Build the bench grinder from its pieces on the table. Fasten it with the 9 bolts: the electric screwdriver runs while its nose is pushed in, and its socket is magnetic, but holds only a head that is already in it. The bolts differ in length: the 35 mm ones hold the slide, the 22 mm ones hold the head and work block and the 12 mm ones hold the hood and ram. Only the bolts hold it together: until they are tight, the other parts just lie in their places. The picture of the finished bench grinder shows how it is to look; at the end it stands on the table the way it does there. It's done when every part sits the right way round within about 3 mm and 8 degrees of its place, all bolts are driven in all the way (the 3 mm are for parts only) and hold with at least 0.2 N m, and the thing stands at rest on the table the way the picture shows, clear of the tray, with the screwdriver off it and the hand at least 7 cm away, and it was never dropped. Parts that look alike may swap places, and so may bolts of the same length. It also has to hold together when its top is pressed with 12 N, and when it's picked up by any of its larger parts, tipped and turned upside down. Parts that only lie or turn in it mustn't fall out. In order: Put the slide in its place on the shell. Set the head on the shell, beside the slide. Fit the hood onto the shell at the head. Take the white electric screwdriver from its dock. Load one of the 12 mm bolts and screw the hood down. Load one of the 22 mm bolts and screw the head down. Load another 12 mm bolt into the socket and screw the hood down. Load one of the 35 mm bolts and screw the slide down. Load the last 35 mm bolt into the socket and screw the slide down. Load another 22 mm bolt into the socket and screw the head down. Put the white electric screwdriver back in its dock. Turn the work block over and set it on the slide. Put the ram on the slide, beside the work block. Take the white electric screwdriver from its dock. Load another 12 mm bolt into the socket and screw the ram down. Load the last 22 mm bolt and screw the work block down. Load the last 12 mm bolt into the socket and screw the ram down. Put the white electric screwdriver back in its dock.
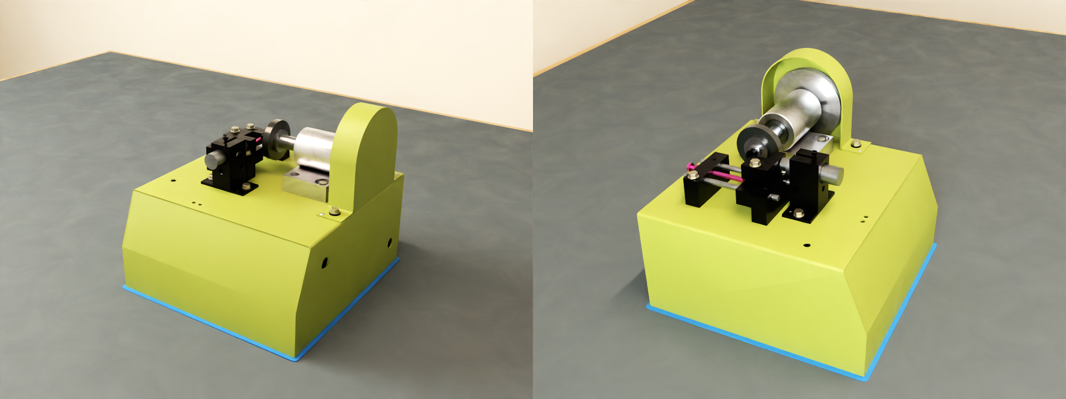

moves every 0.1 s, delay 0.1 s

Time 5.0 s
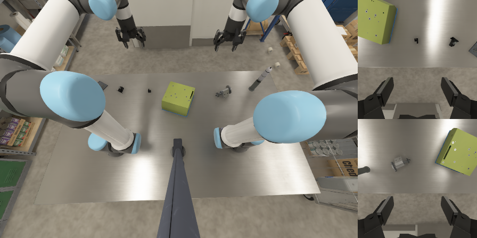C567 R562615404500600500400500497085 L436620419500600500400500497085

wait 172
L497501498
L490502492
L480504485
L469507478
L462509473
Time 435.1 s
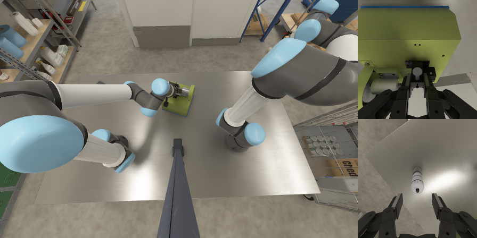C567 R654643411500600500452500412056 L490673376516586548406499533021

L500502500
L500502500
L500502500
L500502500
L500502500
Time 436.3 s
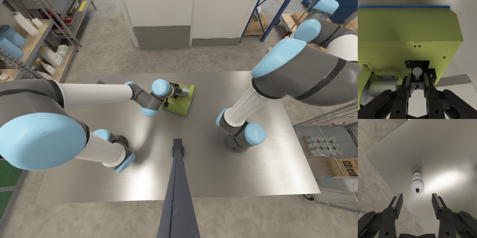C567 R654643411500600500452500412056 L490674376516586548406500533021

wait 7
L500499500500500500515
L500500500500500500509
hold
hold
hold
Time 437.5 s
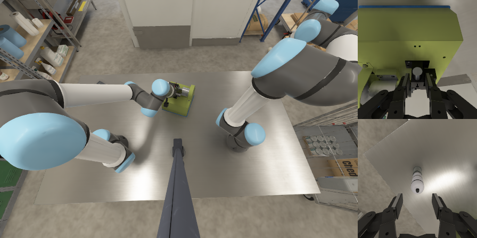C567 R654643411500600500452500412056 L490674376516586548406500533030

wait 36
R500503500
R500511500
R500520499
R501527499
R501530500
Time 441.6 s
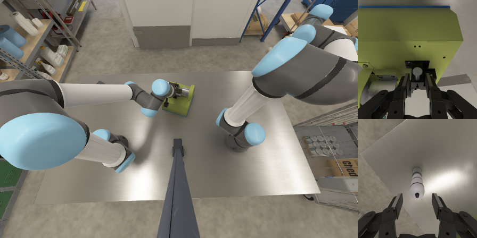C567 R654649411500600500452500412056 L490674376516586548406500533030

R500530500
R500526500
R500521500
R500514500
R500506500
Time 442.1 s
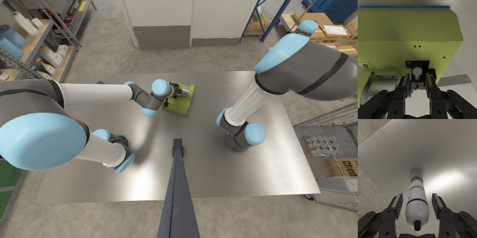C567 R654663411500600500452500412056 L490674376516586548406500533030

hold
hold
hold
R500500500500500500460
R500500500500500500460
R500500500500500500460
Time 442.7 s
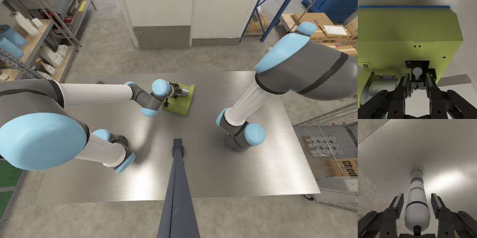C567 R654664410500600500452500412039 L490674376516586548406500533030

R500501500500500500490
R499500500500500500490
R500500500500500500490
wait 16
L500499499
R499492500 L499492496
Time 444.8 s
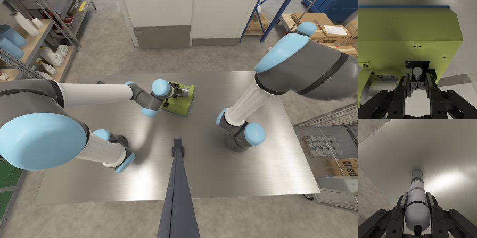C567 R654664411500600500452500412034 L490674376516586548406500533030

R499483500 L497482492
R500469500 L495470491
R501460500 L492463493500499500500
R501456501 L477470500498496499500
R500460500 L460487508496492499480
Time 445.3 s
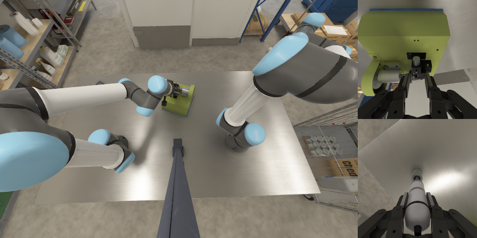C567 R654652410500600500452500412034 L487662372516586549405500532030

R500464500 L451500511495490499500
R500469500 L449507512495490500500
R500478500 L449511512495490500500
R501484500 L450511510495490499500
R501491500 L449510510495490499500
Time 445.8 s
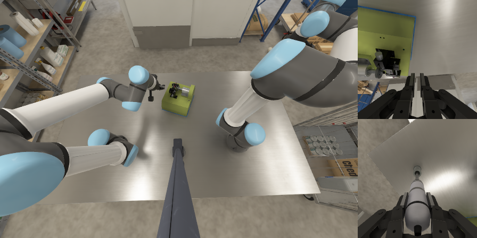C567 R654635410500600500452500412034 L463661378511589544401504516010

R500495500 L449510511495490500500
L450511511495490500500
L450511511495490500500
L449512511495490500500
L450511511495490500500
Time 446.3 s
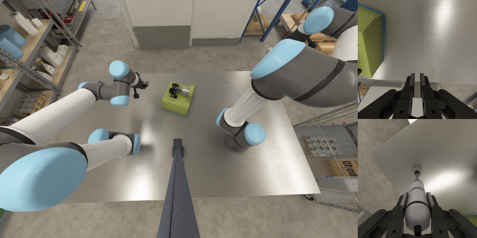C567 R654632410500600500452500412034 L435667383506593536400507498010

L451511511495490500500
L449511511495490500500
L449511511496490500500
L451511511496490500500
L450511511495490500500
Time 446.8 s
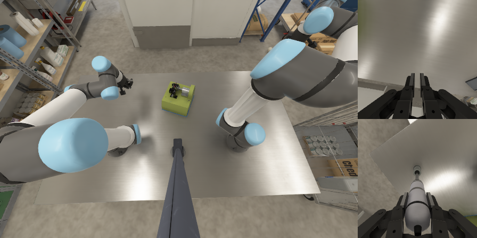C567 R654632410500600500452500412034 L407673389502596529403508479010

L450510511495491500500
L450511511496491500500
L450511511496490500500
L450511511495490500500
L450511512495490500500
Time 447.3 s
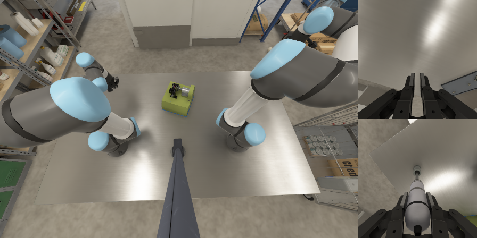C567 R654632410500600500452500412034 L380679395499598520408507461010

L450511512495490499500
L451510512496490499500
L450510512496491500500
L451511511495491500500
L450512511495490500500
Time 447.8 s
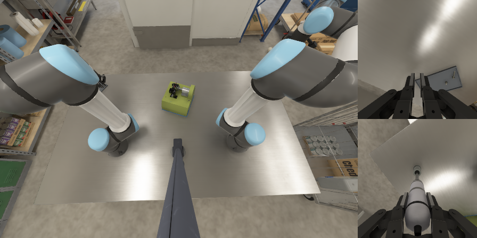C567 R654632410500600500452500412034 L352685402499599511417505444010

L451511511496490500500
L454513510496491500500
L460515509496492500500
L469519507497494500500
L479521505499496500500
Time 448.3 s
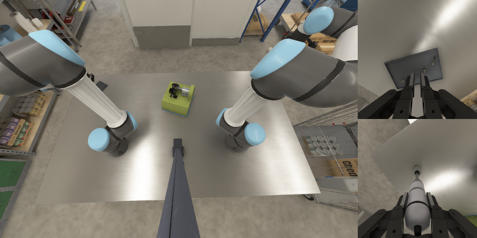C567 R654632410500600500452500412034 L325693408500600501429501430010

L489520503
L496516501500500501500
L500509500
hold
L501501500
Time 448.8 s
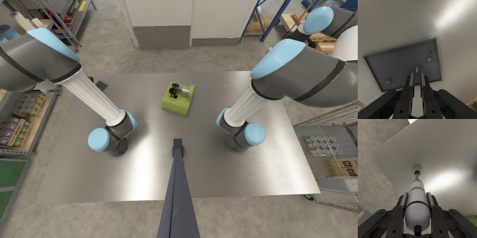C567 R654632410500600500452500412034 L320701409500600500431500428010

hold
hold
hold
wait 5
L500501500501499499500
L500503499502497499500
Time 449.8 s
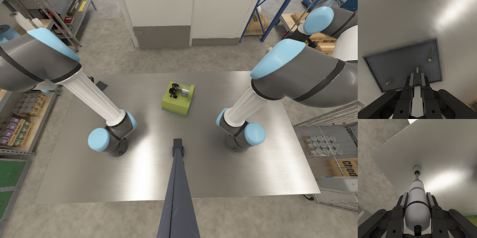C567 R654632410500600500452500412034 L321701409500600500431500428010

L500504499502497499500
L500504500502497498500
L499503500
L499503499
L500503500
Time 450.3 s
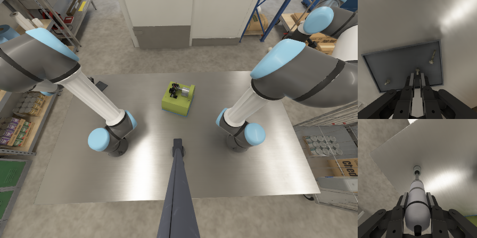C567 R654632410500600500452500412034 L321703408502600503434504425010

L500504500
L500504500
L500503500
L500503500
L500504500
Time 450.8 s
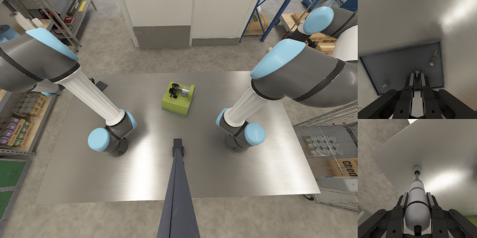C567 R654632410500600500452500412034 L321705408502600503434504425010

L500500500
hold
hold
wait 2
L500500500500500500490
hold
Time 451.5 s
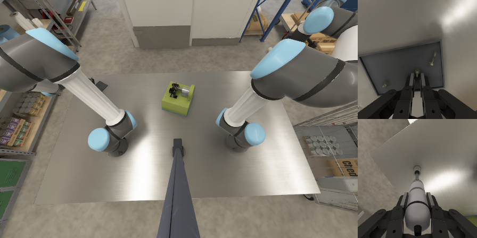C567 R654632410500600500452500412034 L321705408502600503434504425010

hold
hold
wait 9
R497496500 L500496500
R489489499500498500500 L501487500
R480480497500496500500 L507477499499500499500
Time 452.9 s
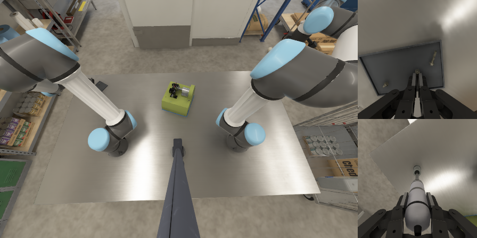C567 R654632410500600500452500412034 L321705408502600503434504425002

R472472496500494500500 L520470497496500495500
R466467495500493500500 L534470494493500492500
R462463494500493500500 L545476491490501490500
R460464493500493501500 L551482490489501489500
R457468493500492501500 L551486490489501488500
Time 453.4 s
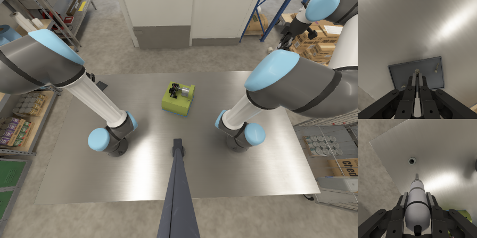C567 R638617408501600500462500407034 L334691406511599494434503425002

R453473493500492501500 L551486490489501488500
R449480493500492501500 L553487489488500487500
R448488492499492501500 L553486488488500487500
R448494492499492500500 L553487488489501487500
R448498492500492501500 L553486489489501488500
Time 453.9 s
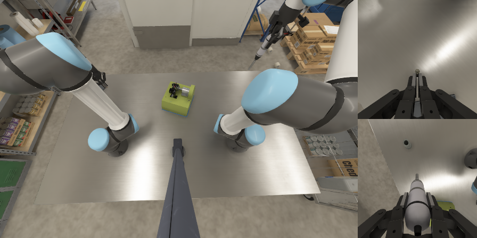C567 R612605404501600500477500403034 L363683400531592474434502425002

R447499491500492501500 L554486489488500488500
R448498492500493501500 L552486489489500487500
R447499492500493501500 L551487489489500487500
R447499492500493501500 L551487490488500487500
R447499492500492501500 L552487490488501487500
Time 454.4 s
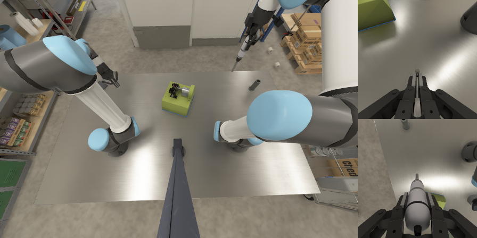C567 R583604399501600500491500400034 L391675393548576457433501426002

R447500492500492501500 L552486490489501488500
R447500492500493501500 L552486490489500488500
R446499491500493501500 L553486490489500487500
R446500491500492501500 L553486490489500487500
R447500491500492502500 L551486490489500488500
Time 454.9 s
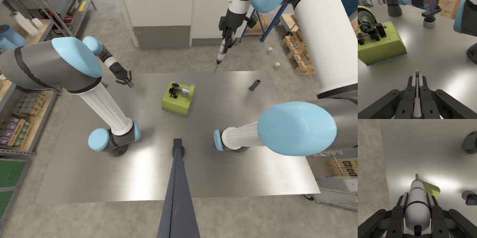C567 R554604395501600500505500400034 L420668388561554443432500427002

R447500492499492502500 L548487490489500489500
R446500492499493501500 L544488491490499489500
R447500492500493501500 L536490494492499491500
R446499492500492501500 L530491495493500493500
R446499492500492501500 L522494496495500494500
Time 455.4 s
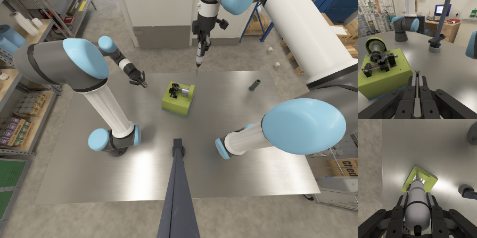C567 R524604390501600500520499402034 L445661383569531435431500428002

R445500492500493501500 L515497497496499496500
R446500492500493501500 L507499499498499498500
R446500492499492501500
R446499492499492501500
R445499492500493501500 L500500500
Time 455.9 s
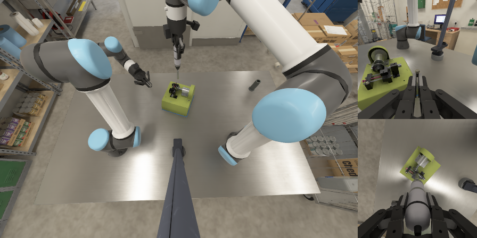C567 R492604385501600499536499407034 L452659381571523433431500427002

R446499492500493501500
R448499493500492501500
R452498493500493501500
R457499493500494501500
R464502494499495500500
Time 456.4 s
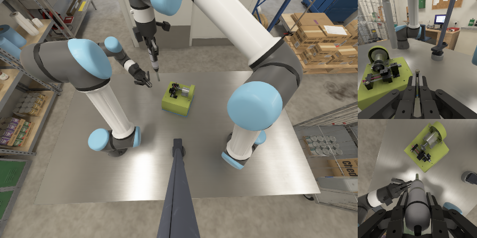C567 R466604381501600500547500412034 L452659381571523433431500427002

R472507496499496500500
R484511498
R494510500500499501500
R499505500
hold
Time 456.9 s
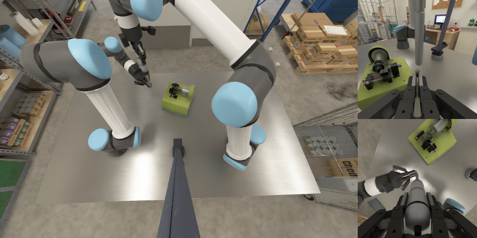C567 R453608379501600499552499415034 L452659381571523433431500427002

hold
hold
hold
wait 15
R500501501
R501502501
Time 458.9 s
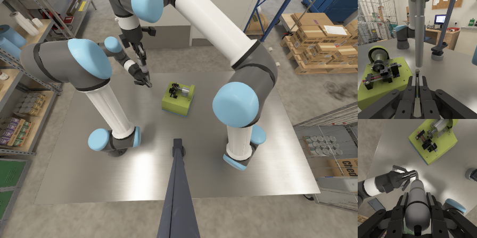C567 R453608379500600499552499415034 L452659381571523433431500427002

R501503501 L500499500
R501502500
R501503500
R501502501
hold
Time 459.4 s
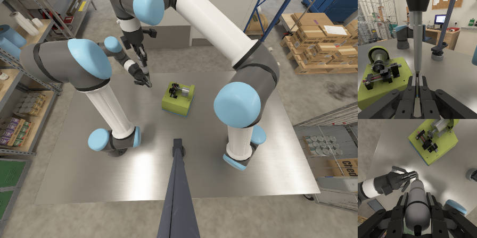C567 R454610379500600499552499415034 L452659381571523433431500427002

R500500500
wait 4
R500500500
R500501500500504500500
R500501500500524500500
R501499499500545500500
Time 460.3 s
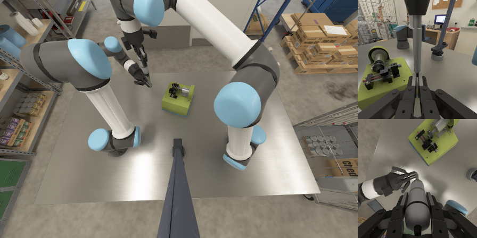C567 R454611379500600499546499411034 L451659381571524433431500427002

R501499499500554500500
R500499499500556500500
R500499499500555499500
R499499499500548499500
R500500500500508499500
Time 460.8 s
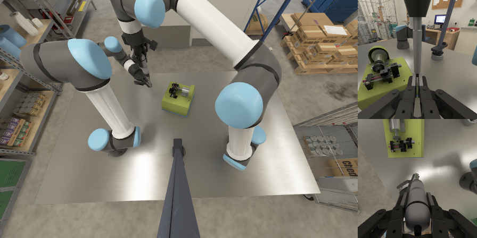C567 R454611379500600500448500414034 L452659381571523433431500427003

R500500501500466500500
R500500502500447500500
R500500502500444500500
R500500501500443500500
R500499501501452500500
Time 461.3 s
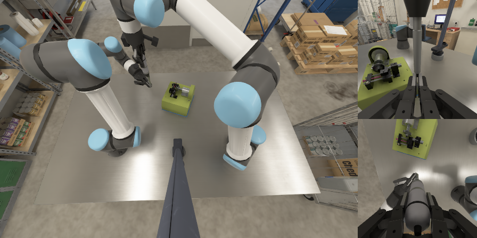C567 R454612379500600499505499400034 L452659381571524433431500427002

R500500500501491500500
R501500499500534500500
R501500499500553500500
R501499499500556499500
R500500499500556499500
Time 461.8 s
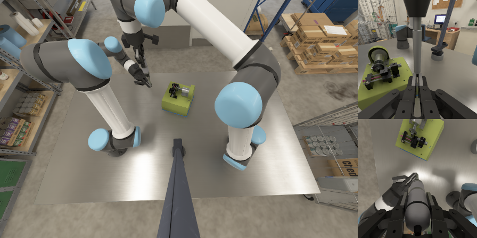C567 R454612379500600499498499400034 L452659381571524433431500427003

R500500499500548499500
R500500499500508499500
R500500500500467499500
R500500501500447499500
R500500501500444500500
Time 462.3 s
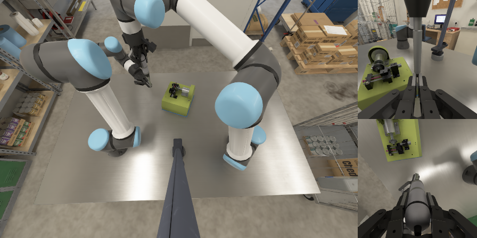C567 R454612379500600500463500407034 L452659381571524433431500427003

R500500501500444500500
R500500501500449500500
R500500501500472500500
R500500500500496500500
hold
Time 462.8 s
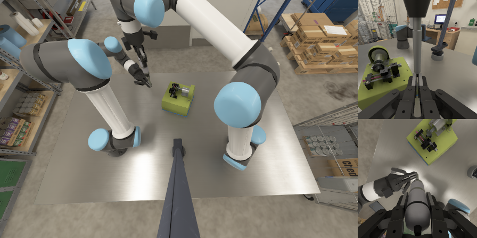C567 R454612380500600499549499413034 L452659381571524433431500427002

R501500500500502500500
hold
R500500500
hold
hold
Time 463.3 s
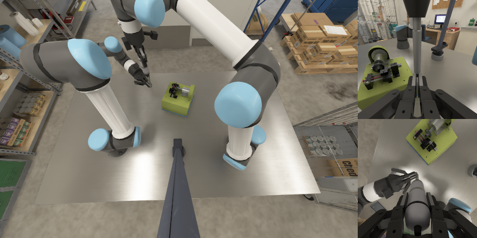C567 R454612380500600499546499411034 L452659381571524433431500427002

hold
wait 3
L500500500500500500514
L500500500500500500511
hold
hold
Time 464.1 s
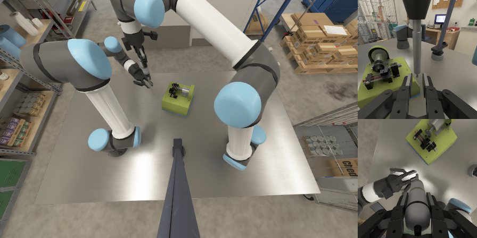C567 R454612380501600499546499411034 L452659381571524433431500427016

hold
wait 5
R501499499
R504497496
R509495494
R519493492501499500500
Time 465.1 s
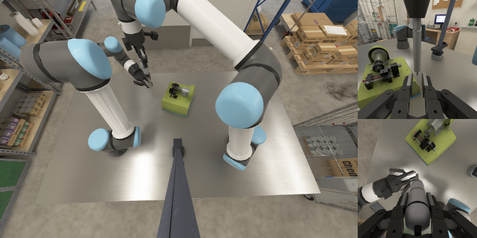C567 R455612378500600499546499411034 L452659381571524433431500427017

R530494494501498500500
R541497499500497500500
R547504504500496500500
R547512504500496500500
R540521504
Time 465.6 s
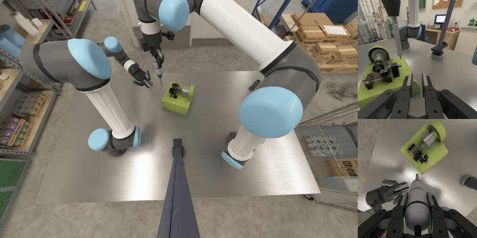C567 R475612377500600500551500414034 L452659381571524433431500427017

R525532503500499499500
R512537502
R504534500
R501527500
R500521500
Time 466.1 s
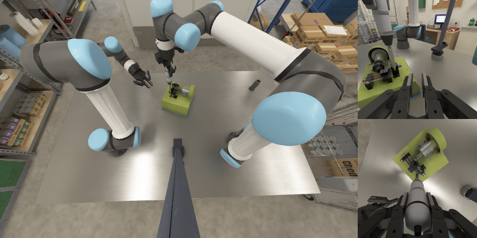C567 R485630378500600499552499415034 L452659381571524433431500427017

R499513500
R499505500
R500500500
hold
hold
hold
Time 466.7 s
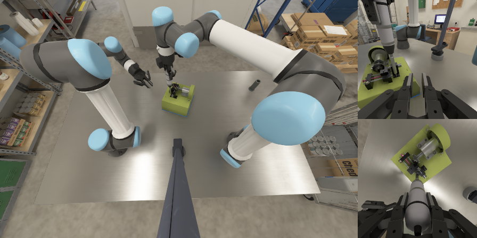C567 R485635379500600500552499415034 L452659381571524433431500427017

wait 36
R500500499
R501501499
R501501499
R501501499
hold
R500500500
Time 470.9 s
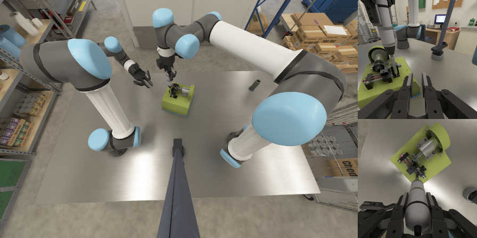C567 R485636378500600500552499415034 L452659381571524433431500427017

R500501500
R500503500
R500503500
R500503500
R500503500
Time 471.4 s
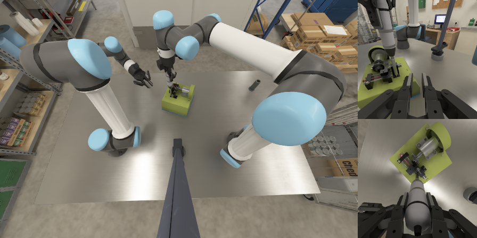C567 R485637378500600500552499415034 L452659381571524433431500427017

R500503500
R500502500
R500499500
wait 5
R500501500
R500503500
R500505500
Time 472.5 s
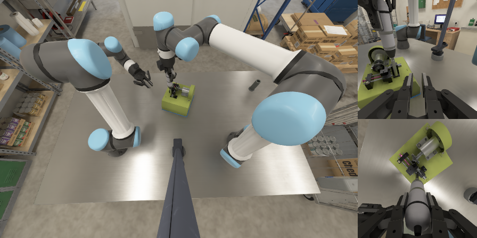C567 R485638378500600500552500415034 L452659381571524433431500427017

hold
hold
R500504500
hold
R500504500
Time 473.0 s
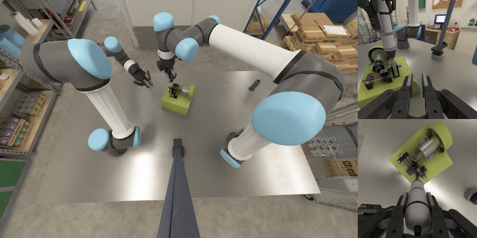C567 R485639378500600500552500415034 L452659381571524433431500427017

R500504500
hold
R500504500
hold
R500504500
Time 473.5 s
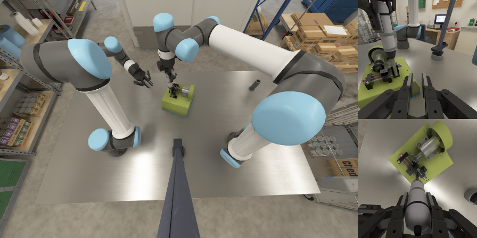C567 R485639378500600500552499415034 L452659381571524433431500427017

hold
R500505500
hold
hold
R500503500
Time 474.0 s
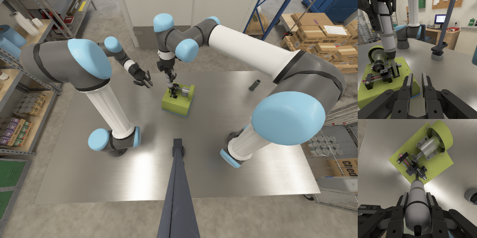C567 R485640378500600500552499415034 L452659381571524433431500427017

hold
R500504500
hold
hold
R500504500
